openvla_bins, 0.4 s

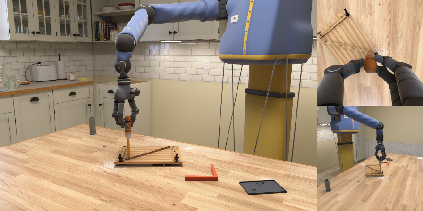R -145 82 1310, 6 99 11, -63 12 -77, 17, tips 0 -24 175, 15 19 177, -15 12 176. Base. Camera 523, 0 -98 -19

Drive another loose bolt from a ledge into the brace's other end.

129 130 128 128 128 128 4 128 128 128 128 128 128 128 128 128 128 128 128
